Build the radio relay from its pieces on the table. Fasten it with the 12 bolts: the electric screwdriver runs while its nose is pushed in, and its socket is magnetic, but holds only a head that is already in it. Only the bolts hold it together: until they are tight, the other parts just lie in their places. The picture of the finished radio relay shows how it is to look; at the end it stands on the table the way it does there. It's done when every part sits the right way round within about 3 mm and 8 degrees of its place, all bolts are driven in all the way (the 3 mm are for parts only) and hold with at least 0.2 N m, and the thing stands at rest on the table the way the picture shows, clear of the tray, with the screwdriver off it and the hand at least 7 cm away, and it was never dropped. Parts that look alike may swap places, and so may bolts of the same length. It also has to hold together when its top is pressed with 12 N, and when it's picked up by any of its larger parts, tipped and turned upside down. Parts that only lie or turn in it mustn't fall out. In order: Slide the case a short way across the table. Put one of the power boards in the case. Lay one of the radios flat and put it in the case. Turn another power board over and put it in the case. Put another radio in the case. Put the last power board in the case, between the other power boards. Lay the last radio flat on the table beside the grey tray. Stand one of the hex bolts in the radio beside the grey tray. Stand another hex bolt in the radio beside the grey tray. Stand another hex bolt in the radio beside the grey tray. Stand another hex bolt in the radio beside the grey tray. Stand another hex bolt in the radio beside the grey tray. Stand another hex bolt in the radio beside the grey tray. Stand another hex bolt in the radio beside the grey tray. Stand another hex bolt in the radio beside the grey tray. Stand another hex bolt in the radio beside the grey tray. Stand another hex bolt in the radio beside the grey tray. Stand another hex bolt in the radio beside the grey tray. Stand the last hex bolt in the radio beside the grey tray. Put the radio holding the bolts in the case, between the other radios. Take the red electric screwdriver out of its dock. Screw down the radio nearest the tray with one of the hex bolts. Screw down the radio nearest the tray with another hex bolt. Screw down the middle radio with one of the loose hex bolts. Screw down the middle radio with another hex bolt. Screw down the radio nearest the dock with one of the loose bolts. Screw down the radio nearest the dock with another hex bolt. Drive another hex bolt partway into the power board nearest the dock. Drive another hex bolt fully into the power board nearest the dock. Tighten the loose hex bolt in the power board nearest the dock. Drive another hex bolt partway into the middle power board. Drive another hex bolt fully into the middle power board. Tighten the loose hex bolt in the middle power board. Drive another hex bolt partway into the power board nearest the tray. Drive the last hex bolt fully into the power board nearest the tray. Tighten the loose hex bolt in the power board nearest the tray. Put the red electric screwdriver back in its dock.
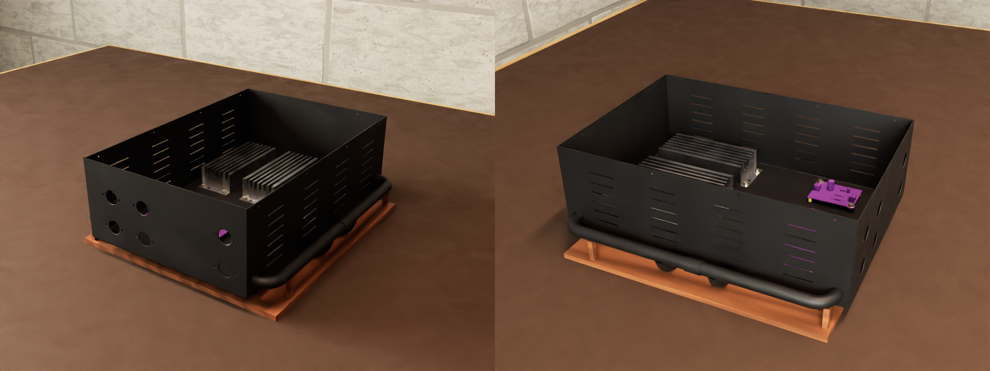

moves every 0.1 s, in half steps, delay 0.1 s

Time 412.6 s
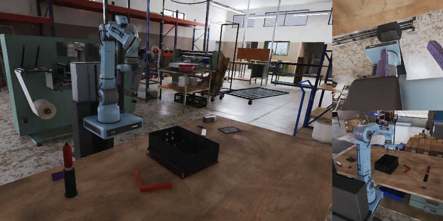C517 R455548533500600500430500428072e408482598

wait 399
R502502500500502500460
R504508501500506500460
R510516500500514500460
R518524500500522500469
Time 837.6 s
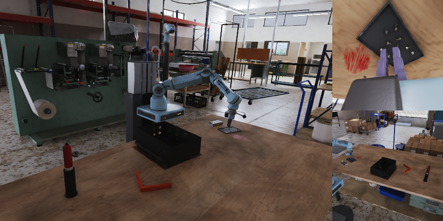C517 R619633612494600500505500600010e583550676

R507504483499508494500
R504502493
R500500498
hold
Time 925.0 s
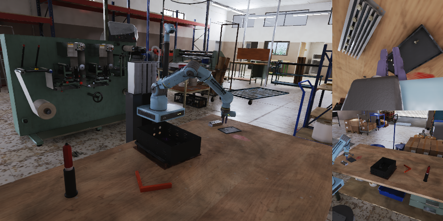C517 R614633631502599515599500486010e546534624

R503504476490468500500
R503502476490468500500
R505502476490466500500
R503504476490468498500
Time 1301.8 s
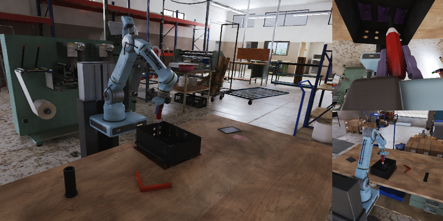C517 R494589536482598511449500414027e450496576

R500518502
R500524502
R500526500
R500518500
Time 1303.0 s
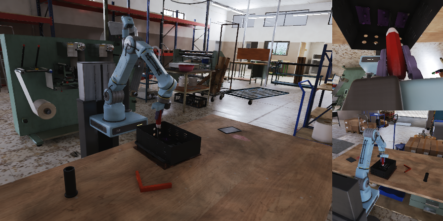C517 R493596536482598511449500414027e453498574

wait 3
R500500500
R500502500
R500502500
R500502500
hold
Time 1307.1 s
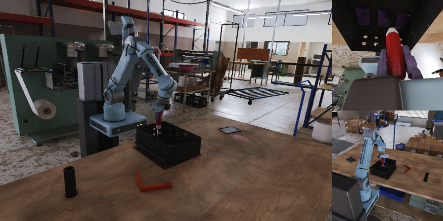C517 R493598536482598511449500414027e454499574

R500500500
hold
hold
hold
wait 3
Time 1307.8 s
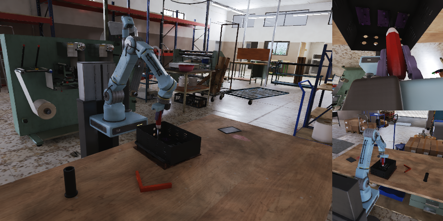C517 R493597536482598511449500414027e453499574

hold
hold
hold
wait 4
R500492500
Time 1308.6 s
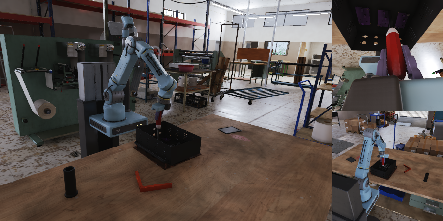C517 R493597536482598511449500414027e453499574

R500480500
R500452502
R502434498
R524442474
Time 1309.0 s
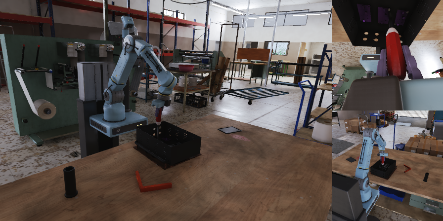C517 R493590536482598511449500414027e451497576

R547462446
R561482429
R564494425
R566500427
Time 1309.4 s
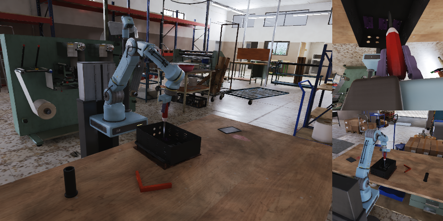C517 R504583524482598511449500414027e456501571

R567502428
R560502434
R552502443
R539502457
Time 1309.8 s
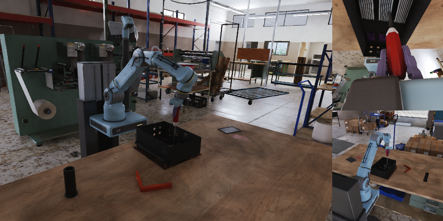C517 R517583509482598511449500414027e467516560

R526502473
R511498486
hold
hold
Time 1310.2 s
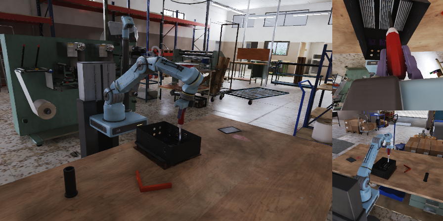C517 R522583504482598511449500414027e472525555

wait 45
R500500500
R498506502
R497514504
R495524505
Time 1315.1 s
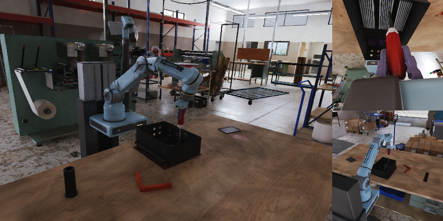C517 R522584504482598511449500414027e472525555

R495532505
R495528503
R500520500
R500516500
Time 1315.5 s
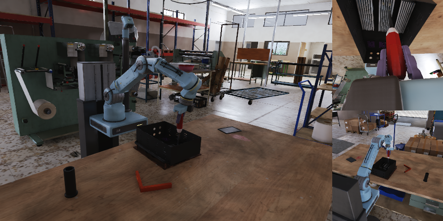C517 R521590505482598511449500414027e472525555

R500514500
R500510502
R502512500
R502510500
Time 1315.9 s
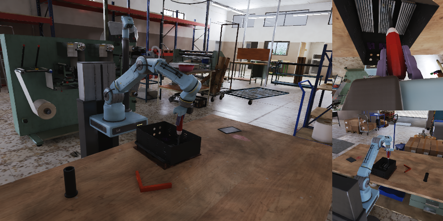C517 R521593505482598510449500414027e472525554

R500510500
hold
hold
hold
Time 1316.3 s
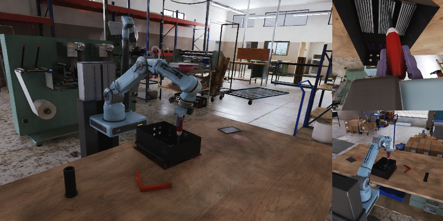C517 R521593505482598510449500414027e472525554

hold
hold
hold
hold
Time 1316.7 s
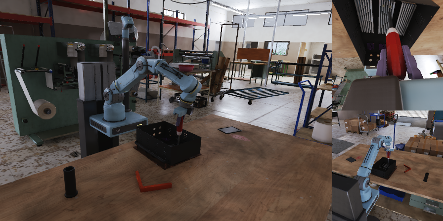C517 R521593505482598510449500414027e472525554

hold
hold
hold
hold
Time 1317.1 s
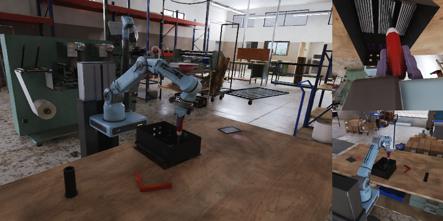C517 R521593505482598510449500414027e472525554

hold
hold
R500498500
R500486500
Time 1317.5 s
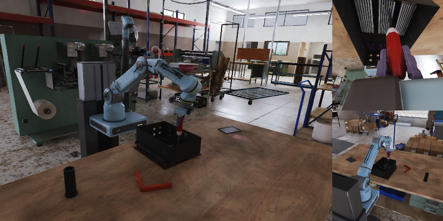C517 R521593505482598510449500414027e472525554

R500478502
R500470502
R496478507
R493492517
